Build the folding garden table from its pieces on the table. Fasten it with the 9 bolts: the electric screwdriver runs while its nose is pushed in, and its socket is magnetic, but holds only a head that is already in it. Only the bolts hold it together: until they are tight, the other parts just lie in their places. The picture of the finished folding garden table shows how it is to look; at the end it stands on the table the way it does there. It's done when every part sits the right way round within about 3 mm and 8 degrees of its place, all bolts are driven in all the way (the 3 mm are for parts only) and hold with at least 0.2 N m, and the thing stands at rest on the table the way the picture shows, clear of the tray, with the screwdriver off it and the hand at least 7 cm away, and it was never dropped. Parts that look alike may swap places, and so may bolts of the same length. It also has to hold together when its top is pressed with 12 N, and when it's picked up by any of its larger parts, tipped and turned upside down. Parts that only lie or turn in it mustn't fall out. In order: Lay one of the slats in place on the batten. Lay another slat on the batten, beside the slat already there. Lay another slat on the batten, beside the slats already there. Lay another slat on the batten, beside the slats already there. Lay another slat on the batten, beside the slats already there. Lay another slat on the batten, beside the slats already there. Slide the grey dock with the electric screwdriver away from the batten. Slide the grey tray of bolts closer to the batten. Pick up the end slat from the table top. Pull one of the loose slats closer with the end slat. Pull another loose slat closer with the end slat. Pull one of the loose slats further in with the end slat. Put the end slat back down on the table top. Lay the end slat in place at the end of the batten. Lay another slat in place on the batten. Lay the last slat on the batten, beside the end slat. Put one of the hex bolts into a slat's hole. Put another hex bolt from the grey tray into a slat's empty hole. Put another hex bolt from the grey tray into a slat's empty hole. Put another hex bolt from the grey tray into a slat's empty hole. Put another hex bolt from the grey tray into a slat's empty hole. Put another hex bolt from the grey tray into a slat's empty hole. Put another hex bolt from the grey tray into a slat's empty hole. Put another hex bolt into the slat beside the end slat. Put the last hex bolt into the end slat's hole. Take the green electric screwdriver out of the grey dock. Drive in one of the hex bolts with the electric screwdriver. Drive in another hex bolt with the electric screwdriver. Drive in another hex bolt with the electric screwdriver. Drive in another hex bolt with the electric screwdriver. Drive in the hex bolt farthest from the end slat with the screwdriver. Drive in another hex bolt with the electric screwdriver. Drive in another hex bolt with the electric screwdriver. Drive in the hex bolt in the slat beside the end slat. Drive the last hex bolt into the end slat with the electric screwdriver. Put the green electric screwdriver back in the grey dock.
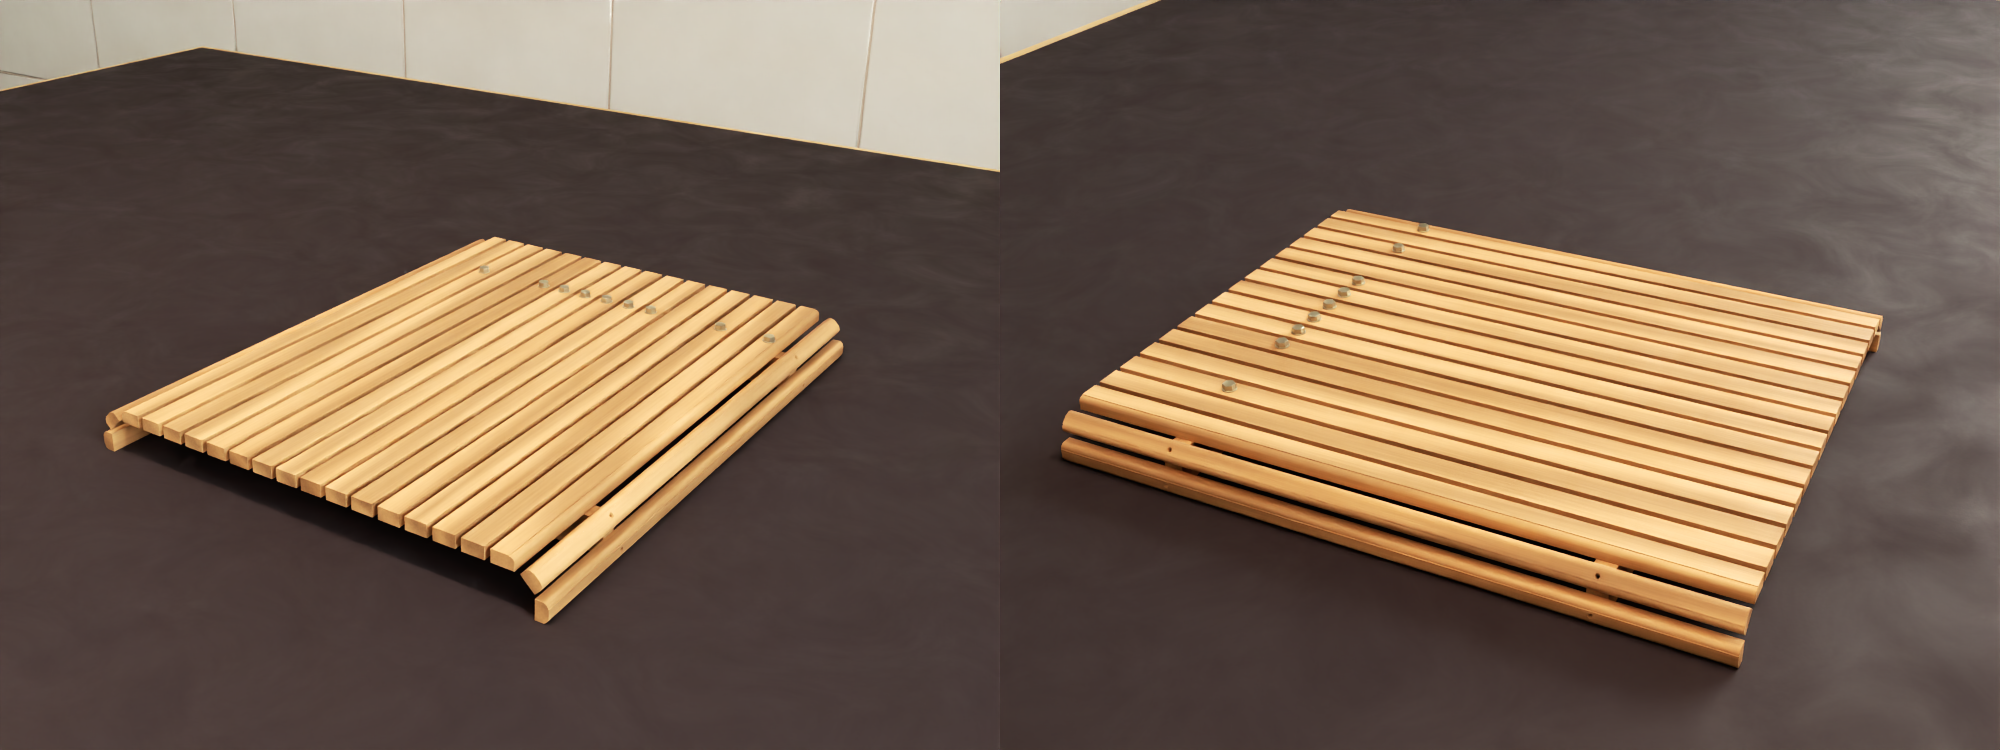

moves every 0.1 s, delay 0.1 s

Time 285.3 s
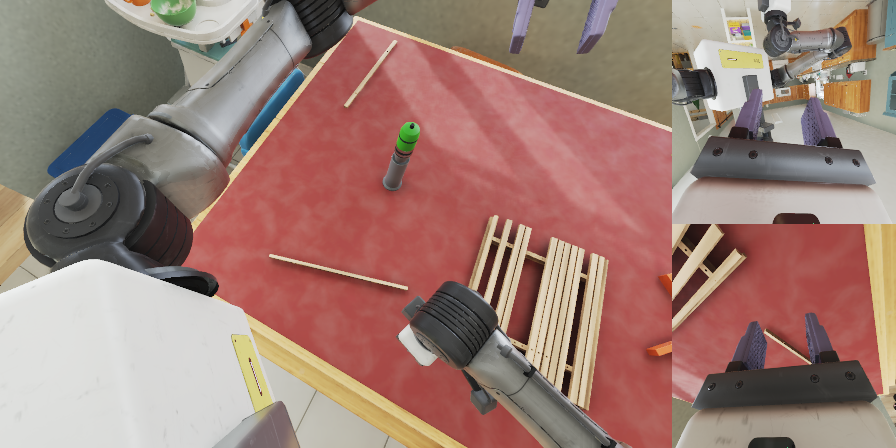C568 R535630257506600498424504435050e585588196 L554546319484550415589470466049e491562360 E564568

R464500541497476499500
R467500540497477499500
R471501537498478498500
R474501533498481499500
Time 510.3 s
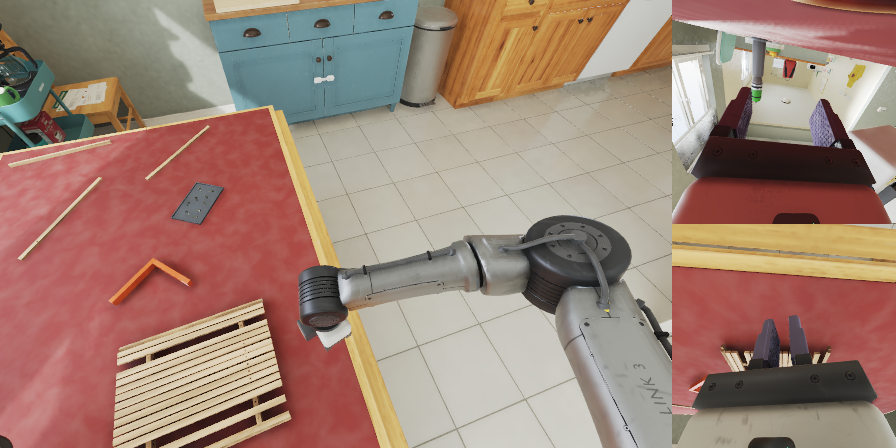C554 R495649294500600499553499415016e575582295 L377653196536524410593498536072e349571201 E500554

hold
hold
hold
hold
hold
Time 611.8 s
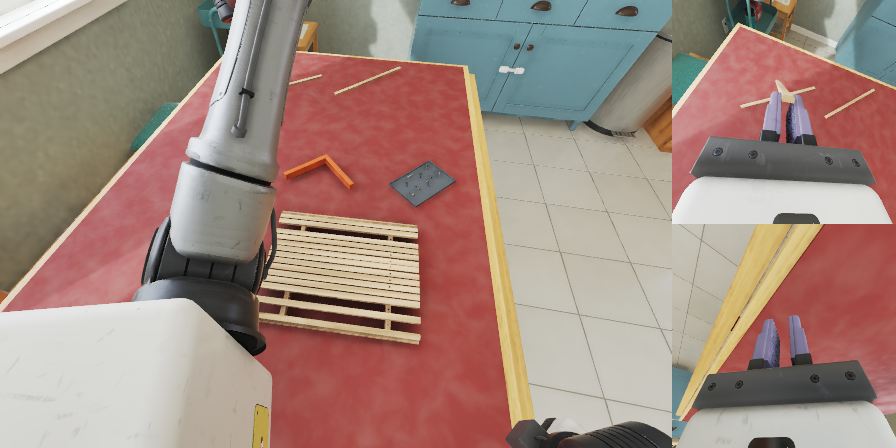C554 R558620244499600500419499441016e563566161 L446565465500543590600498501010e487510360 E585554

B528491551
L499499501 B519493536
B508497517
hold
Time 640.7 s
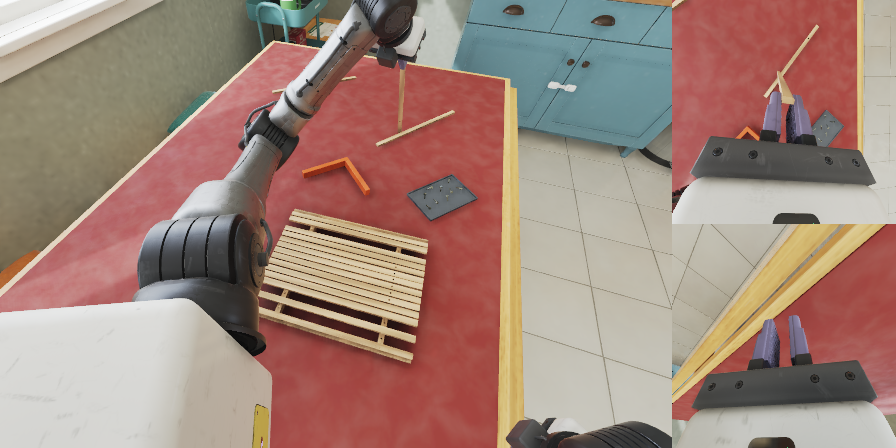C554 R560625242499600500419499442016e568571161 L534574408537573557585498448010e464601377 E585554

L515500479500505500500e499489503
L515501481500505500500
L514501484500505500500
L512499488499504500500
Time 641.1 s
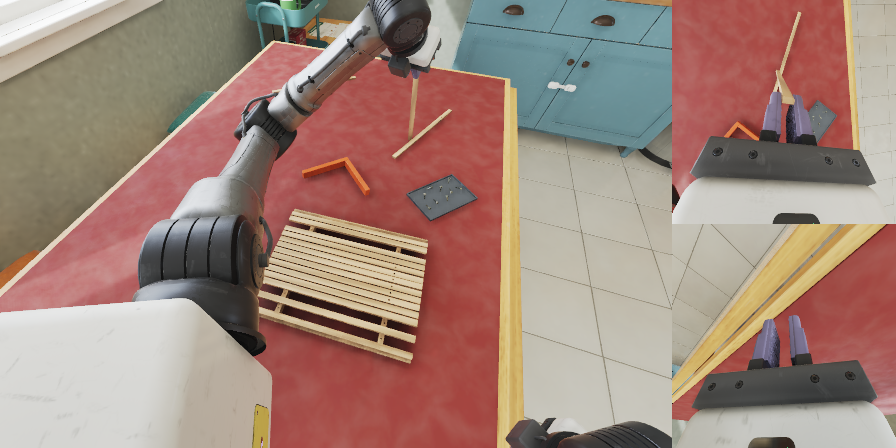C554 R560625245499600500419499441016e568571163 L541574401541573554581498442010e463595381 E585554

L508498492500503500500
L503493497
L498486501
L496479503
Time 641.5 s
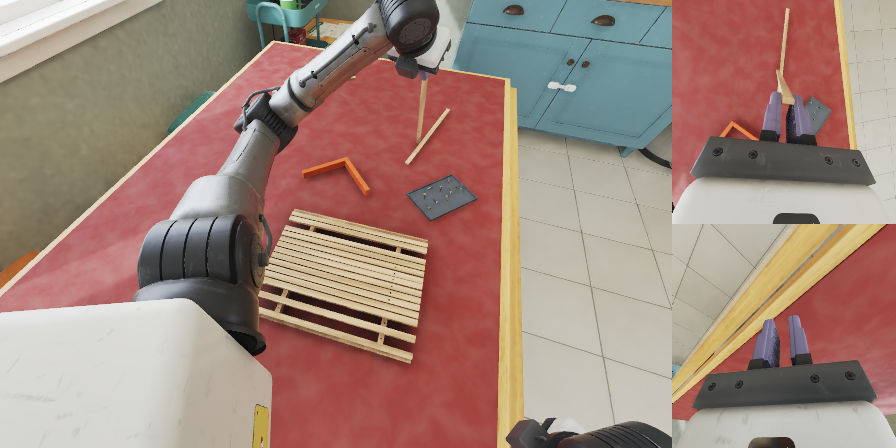C554 R560625244499600500419499441016e568571163 L543572399542573553580498440010e463593381 E585554

L497475504
L498476503
L499481501
L499488500
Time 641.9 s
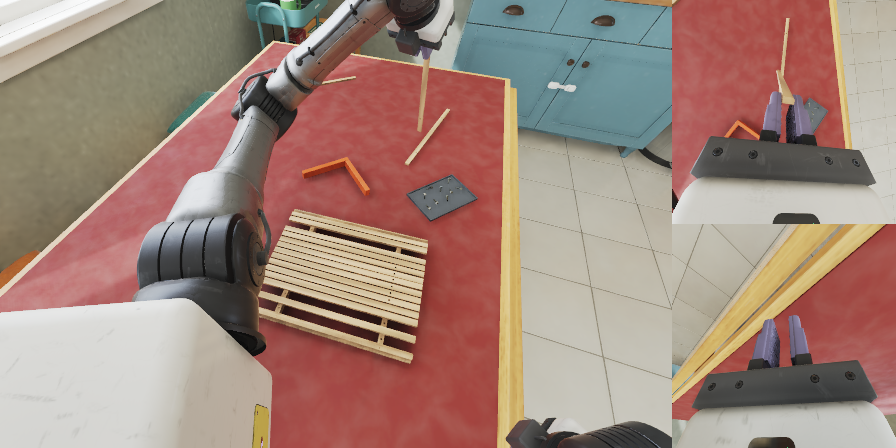C554 R560625245499600500419499441016e568571163 L541562401542573553580498440010e464583383 E585554

hold
hold
hold
hold
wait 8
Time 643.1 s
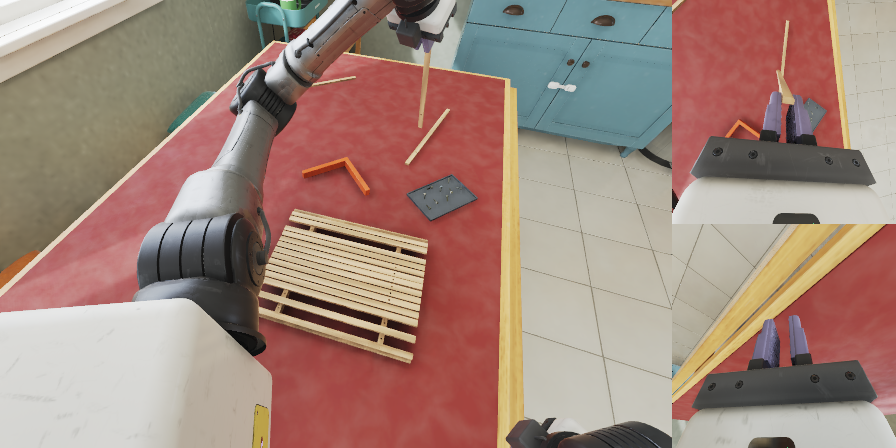C554 R560625245499600500419499441016e568571163 L541561401542573553580498440010e464582383 E585554

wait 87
B498501506
B495502520
B490504537
B486507552
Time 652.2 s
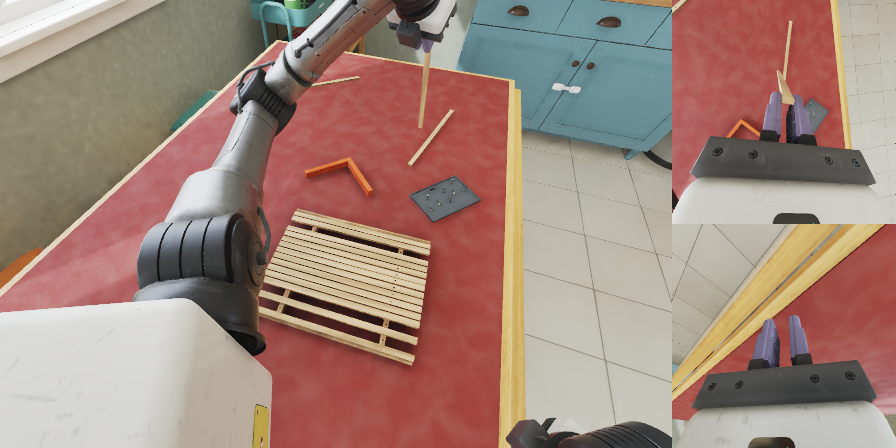C554 R560625245499600500420499440016e568571165 L539561401542573554580498441010e461582383 E585554

B483509563
B482510569
B483511571
B484512569
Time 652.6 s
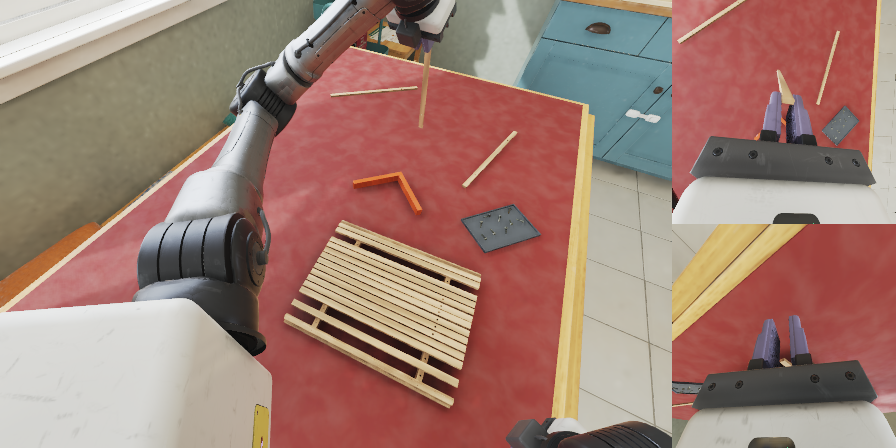C554 R559624246499600500421499439016e569570165 L536560402541573554581498441010e459582382 E585554

B486511564
B488510553
B492508539
B496505522
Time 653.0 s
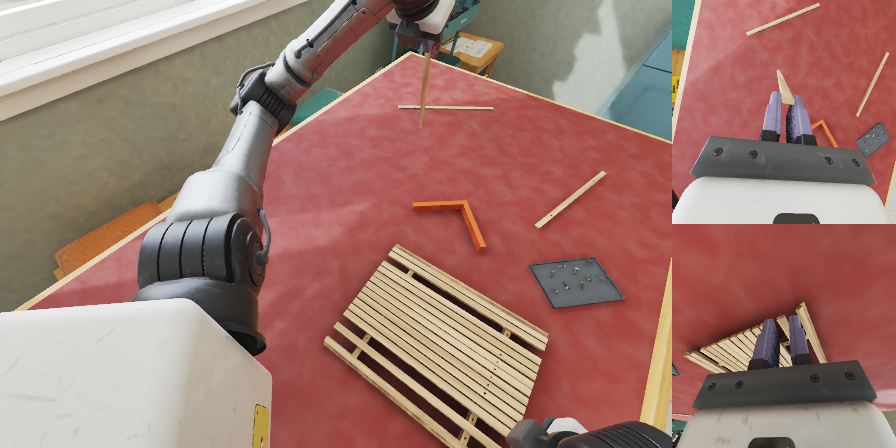C554 R554625244499600500420499440016e564571163 L534561400542573554580498440010e457583381 E585554

hold
hold
hold
hold
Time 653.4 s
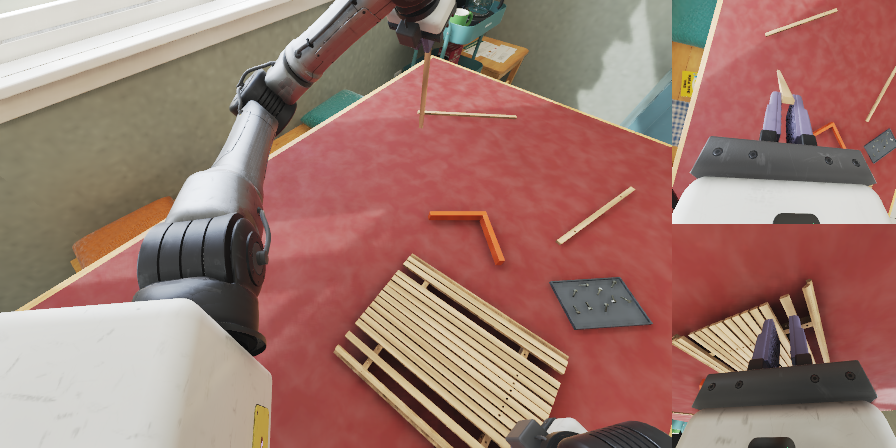C555 R560623241499600500419499441016e568569160 L541559397542573553580498440010e464581379 E585554

hold
hold
hold
hold
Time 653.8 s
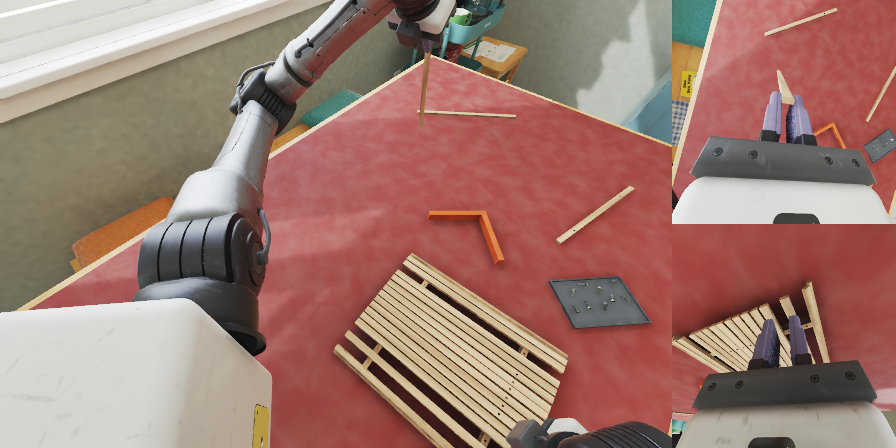C555 R560623241499600500419499441016e568569160 L541559397542573553580498440010e463581380 E585554

hold
hold
hold
hold
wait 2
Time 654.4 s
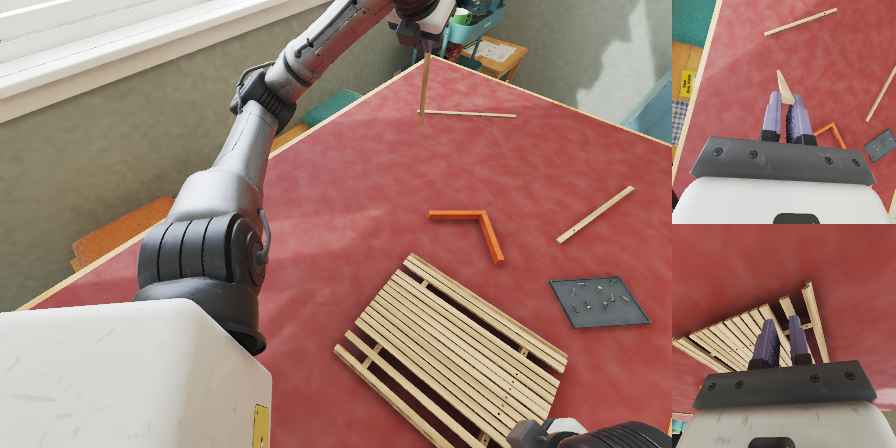C555 R560623241499600500419499441016e568569160 L541559397542573553580498440010e463581380 E585554

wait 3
L502499501
L506497504
L513495509501501499500
L521494516
L529494521501502499500
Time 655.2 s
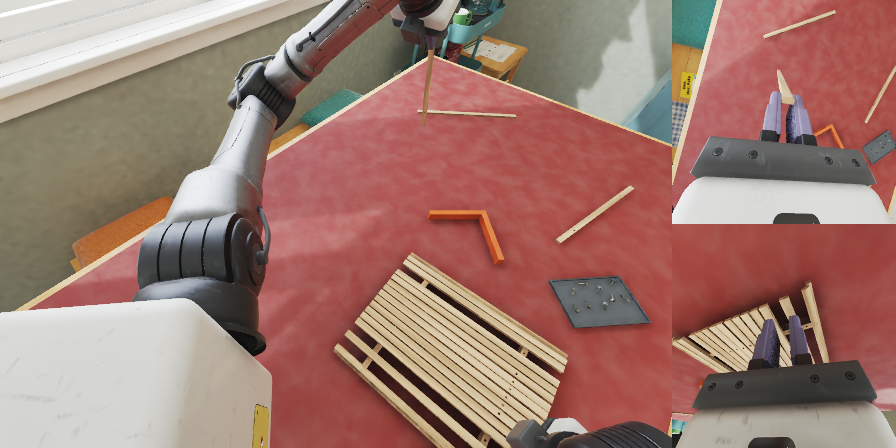C555 R560624241499600500419499441016e568569160 L545558400543573553579498439010e463574380 E585554

L535495525501502499500
L537497526502502498500
L537499526502502498500
L538501526502503498500
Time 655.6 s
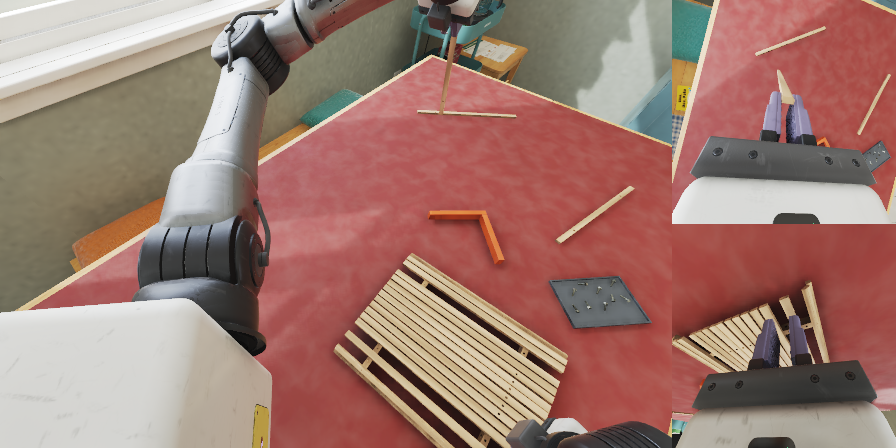C555 R560624241499600500419499441016e568569160 L557556409545572554578498438010e463556379 E585554

L539502526502503498500
L540504527501503498500
L540507527501502498500
L539511527502502498500
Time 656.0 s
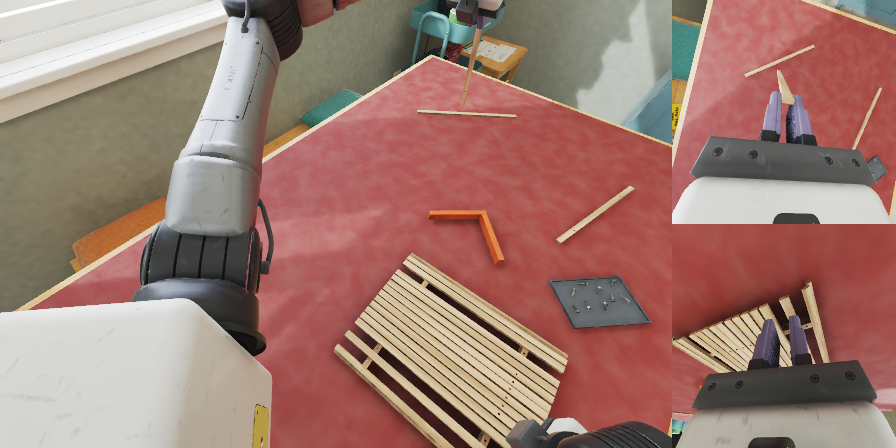C555 R560624241499600500419499441016e568569160 L573557420548570553576497435010e474539375 E585554

L537515526502502498500
L533519524502502498500
L528521521502502498500
L521523516
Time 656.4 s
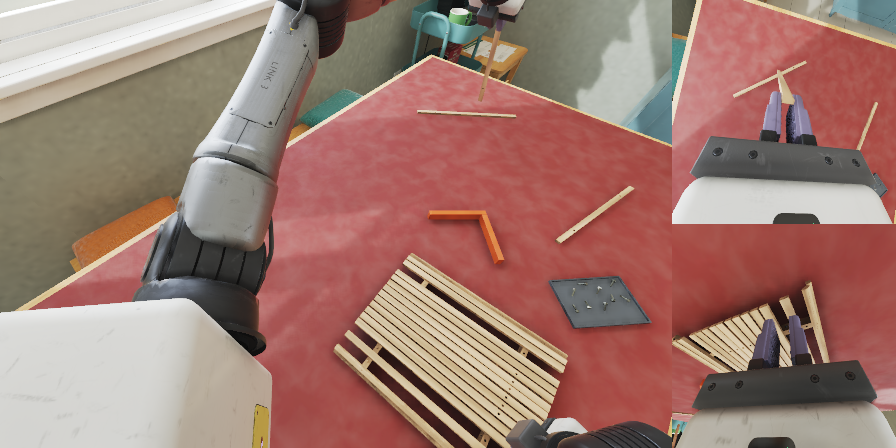C555 R560623241499600500419499441016e568569160 L589563431551568553574497433010e493537370 E585554

L513524511
L506521505
L501517501
L499512497500501500500
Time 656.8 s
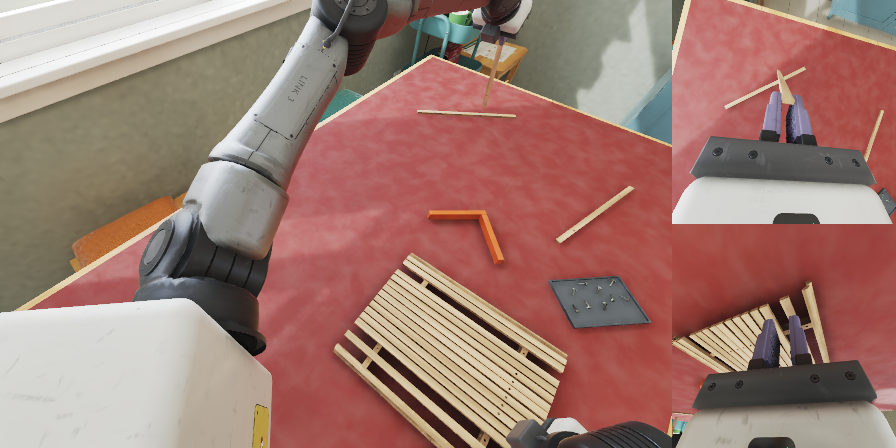C555 R560623241499600500419499441016e568569160 L595573436552566554573497432010e502542368 E585554

L500507496499501501500
L501501493498501502500
L503497491497501502500
L503496488496502503500
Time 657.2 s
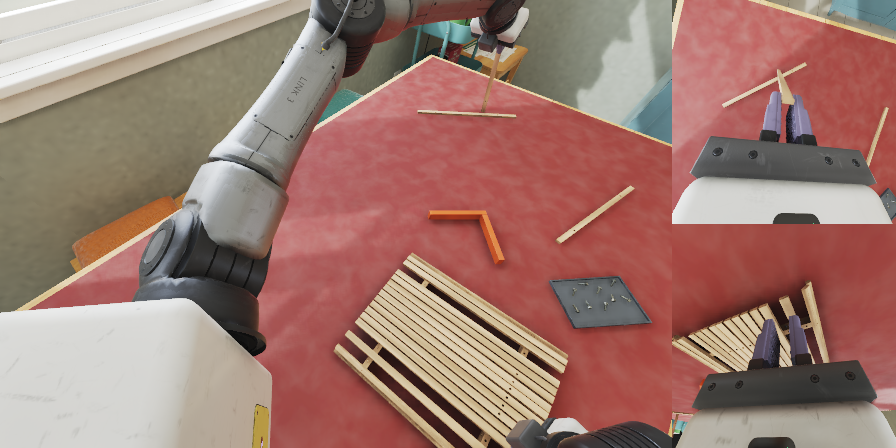C555 R560623241499600500419499441016e568569160 L595576434552568552573497432010e501543368 E585554

L502495485496502503500
L501495482496502503500
L499495481496502503500
L496496480497502503500
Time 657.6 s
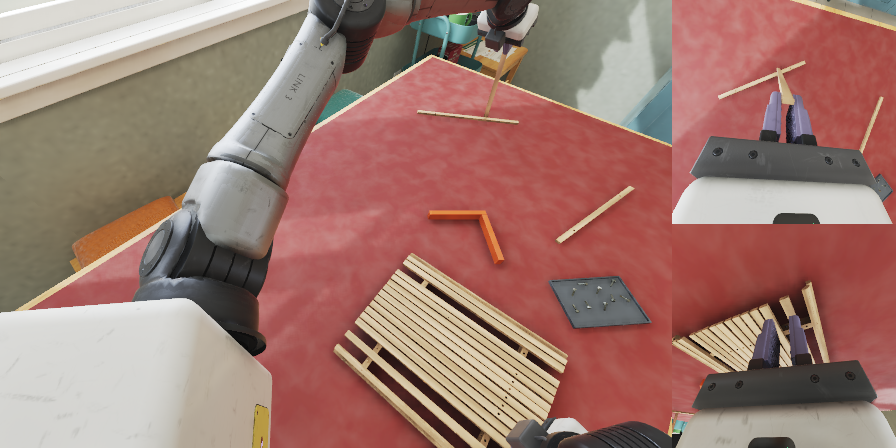C555 R560623241499600500419499441016e568569160 L596574428550572547571496430010e501541368 E585554

L492497479498501503500
L488498477498501502500
L486500476
L483500477
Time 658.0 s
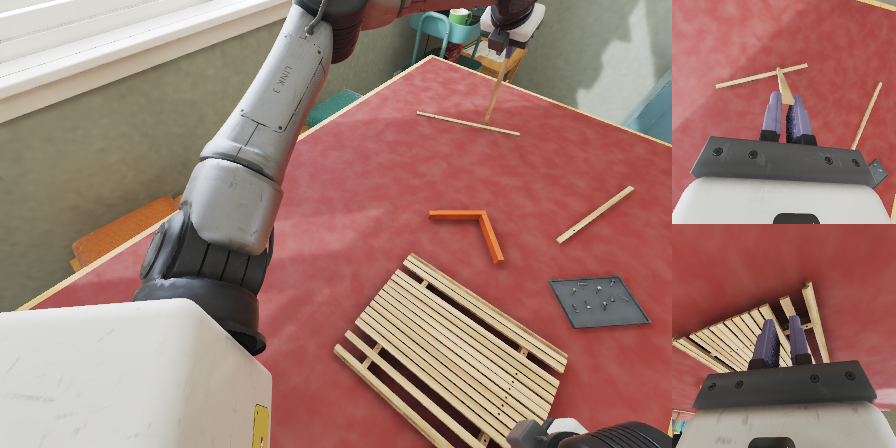C555 R560623241499600500419499441016e568569160 L593572419549575544570497429010e495538369 E585554

L481500478
L480500479
L480501481e475511509
L478501483
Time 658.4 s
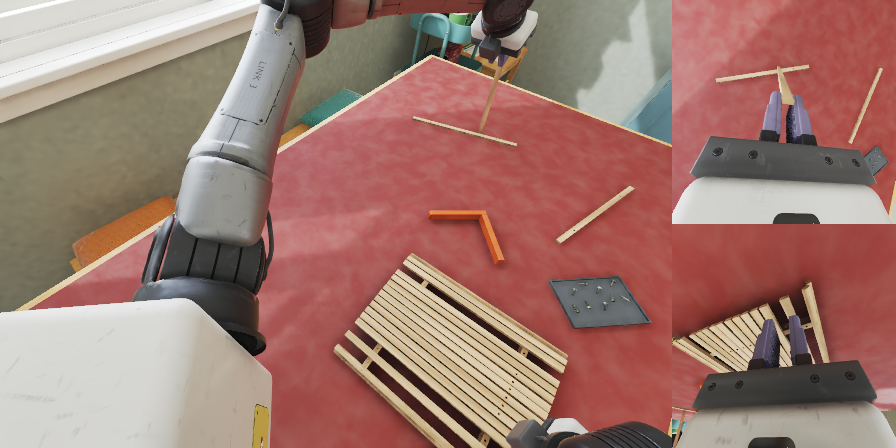C555 R560623241499600500419499441016e568569160 L585572410549576544570496428010e484538373 E585554

L476501484499499501500
L475501486
L474501488500498500500
L473500489500498500500
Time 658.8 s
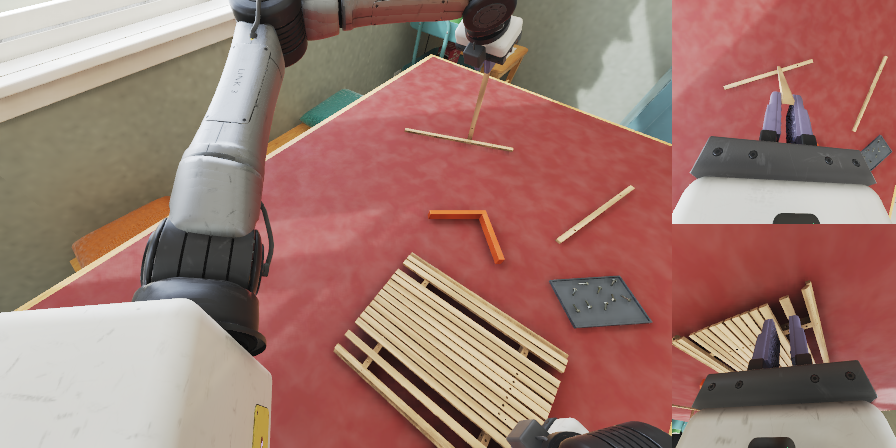C555 R560623241499600500419499441016e568569160 L575572403548576543570496429010e473544376 E585554

L473500490500497500500
L473501493500497501500
L473501495500496501500
L473501497500496500500
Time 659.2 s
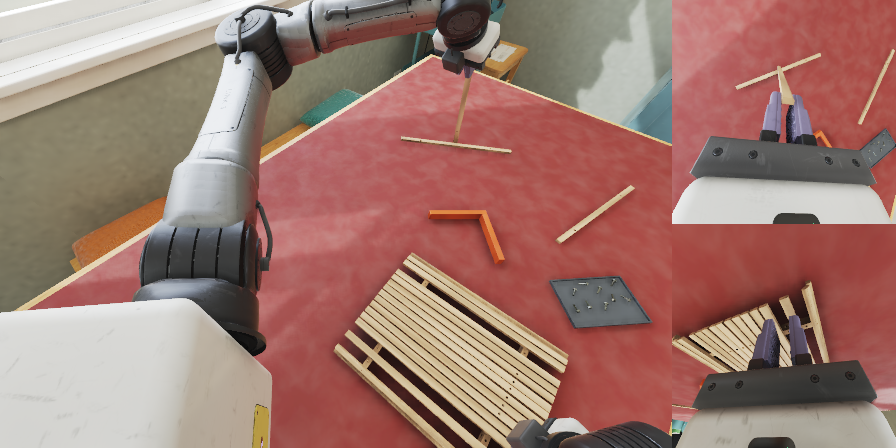C555 R560623241499600500419499441016e568569160 L564572399547576545573496431010e465558379 E585554

L473501499499496500500
L474501501499496501500
L477501503500496501500
L483500503500497501500
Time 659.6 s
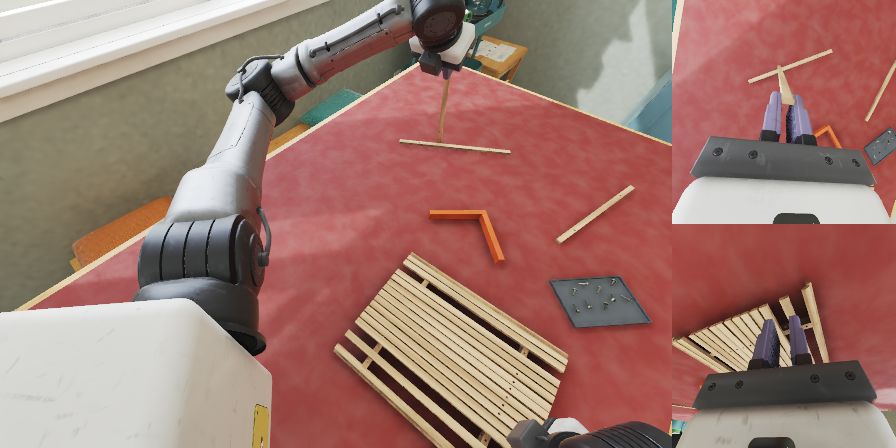C555 R560623241499600500419499441016e568569160 L553572398544576548576496435010e463578380 E585554

L491499502500498501500
L498494501
L502487501500499500500
L504480500
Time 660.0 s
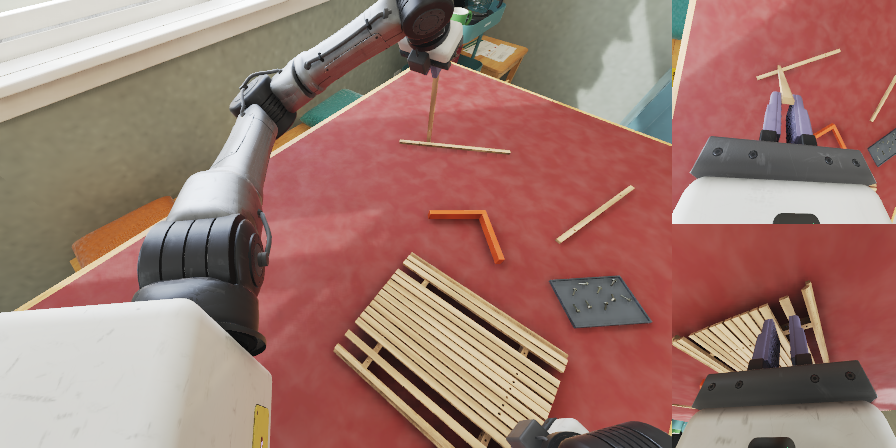C555 R560623241499600500419499441016e568569160 L549571398542576549578497438010e463582379 E585554

L505475499
L504476499
L501481500
L500489500
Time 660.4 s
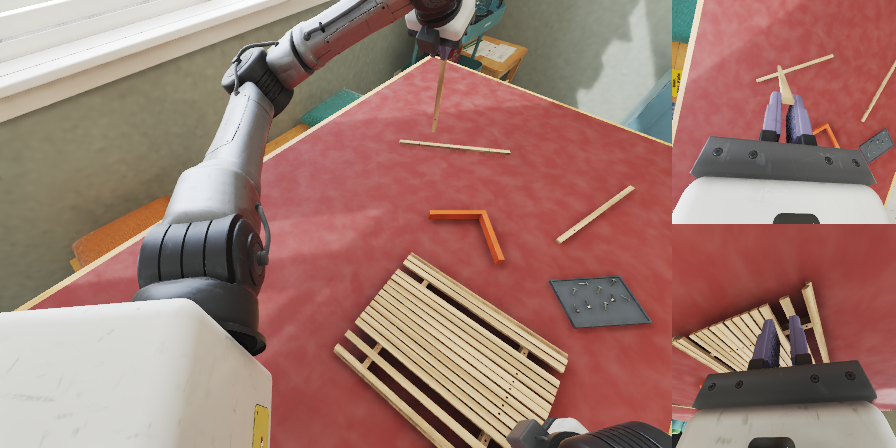C555 R560623241499600500419499441016e568569160 L550562398542576549579497438010e463570380 E585554

L500495500
hold
hold
hold
hold
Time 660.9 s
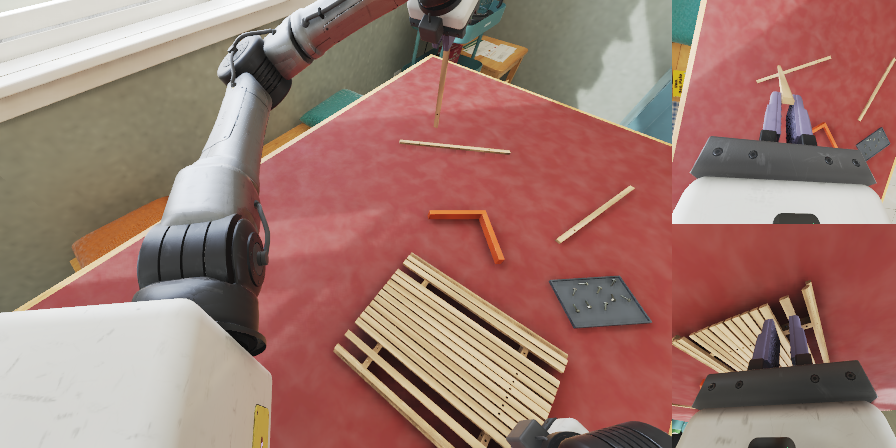C555 R560623241499600500419499441016e568569160 L550559398542576549579496438010e463567380 E585554

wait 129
E488500
E465500
E442500
E434500
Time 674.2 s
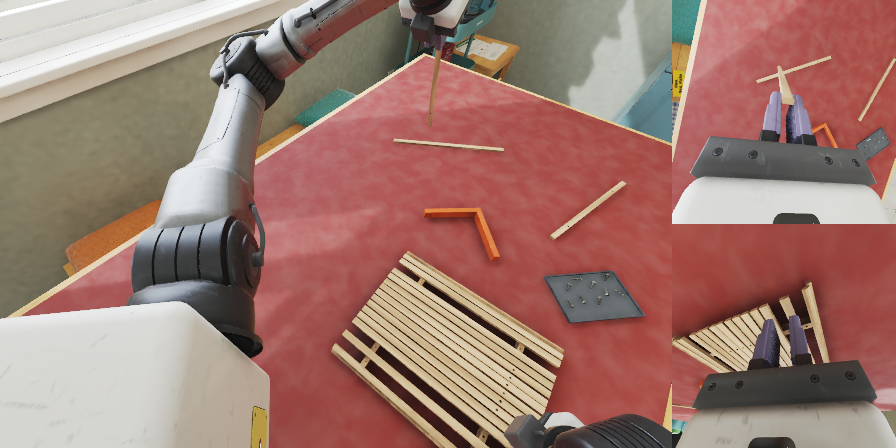C555 R560623243499600500420499439016e570569162 L547559399541576550580496440010e460567379 E583554

E449500
hold
hold
hold
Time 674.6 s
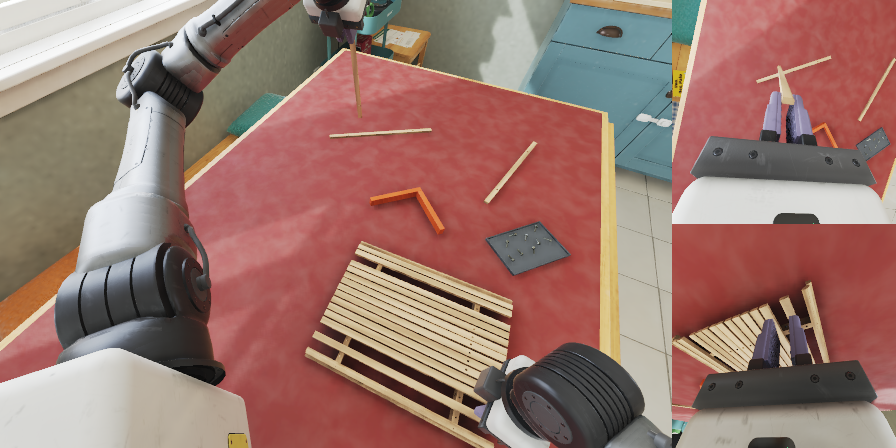C554 R555626255499600500437499422016e584571179 L505561404528576558592496460010e426569365 E569554

hold
hold
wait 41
L502500499501501501500
L507500499502505503500
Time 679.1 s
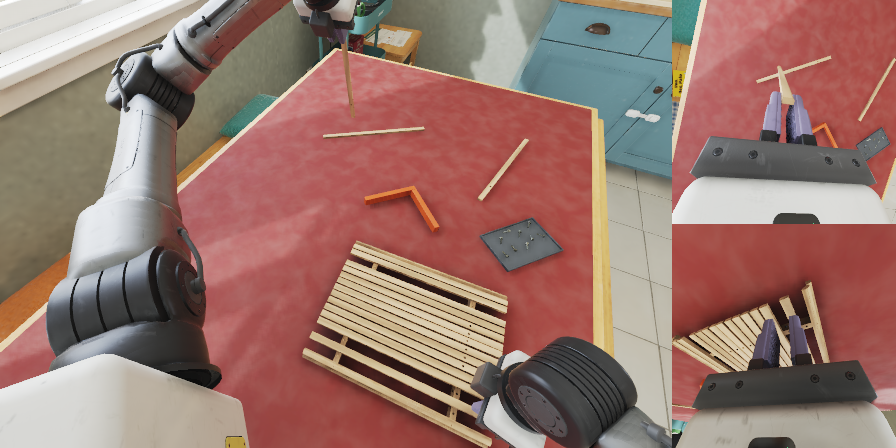C554 R552622259499600500439499421016e583568183 L499558407527576559593496463010e420566365 E569554

L515500498503510506500
L529499495506519510500
L541498492510527515500e510455497
L550500491512534519500
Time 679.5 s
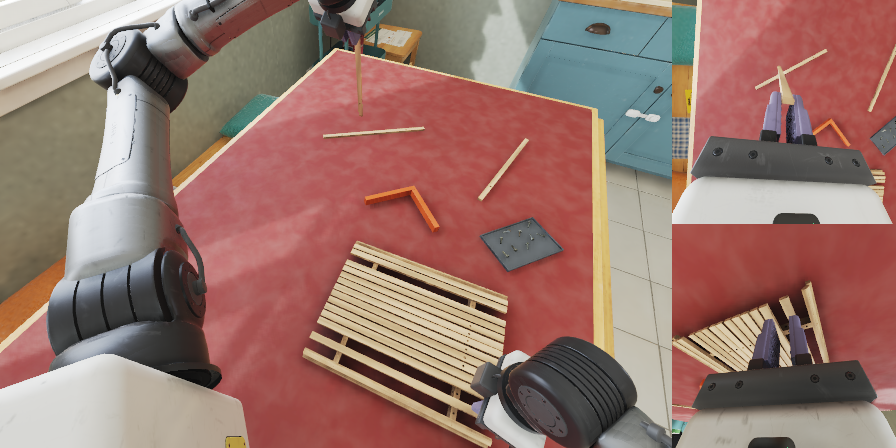C554 R558623256499600500438499421016e588569180 L515559403530575558583510445010e427558363 E569554

L556503489514537521500
L557507488516538521500
L556512487517538520500
L554516486518537520500
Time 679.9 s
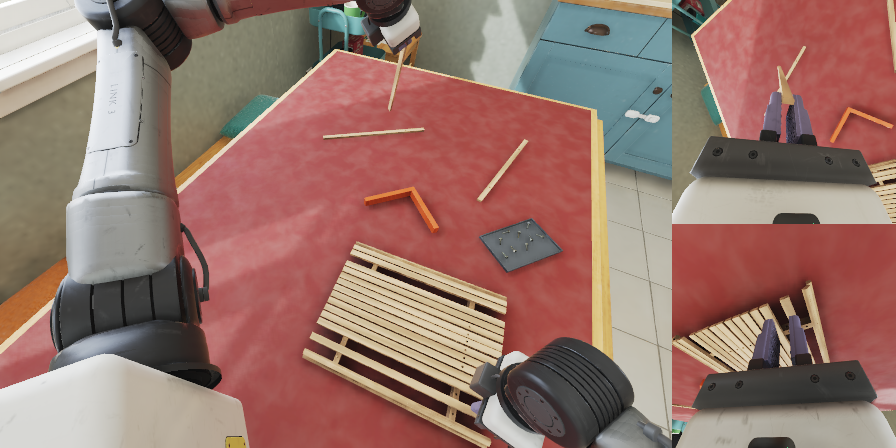C554 R552623259499600500439499421016e583569183 L530561401537573557538544419010e431537362 E569554

L550518484519536520500
L540520482519535520500
L528522481520534519500e519497498
L510524480521534519500
